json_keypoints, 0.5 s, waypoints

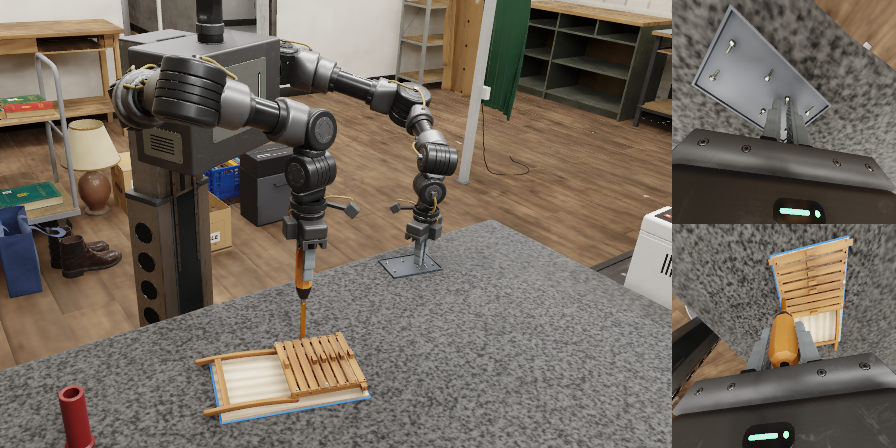R 486 -272 203, -1 -2 -100, 73 -68 1, 31. L 555 222 15, -1 0 -100, 17 99 0, 9. Base. Camera 1020 -1185 829, -41 80 -44, 88 48 5
{"right": {"points": [487.4, -268.7, 322.9, 467.0, -254.2, 202.8, 504.5, -289.0, 203.2]}, "left": {"points": [555.9, 222.7, 135.1, 557.7, 236.8, 15.0, 552.9, 208.1, 15.1]}, "base": [0.0, 0.0, 0.000]}

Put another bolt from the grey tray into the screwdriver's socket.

{"right": {"points": [486.6, -269.1, 323.3, 477.6, -265.3, 203.3, 492.3, -278.8, 203.4]}, "left": {"points": [555.9, 222.8, 134.9, 557.3, 235.4, 14.9, 553.2, 209.6, 14.9]}}
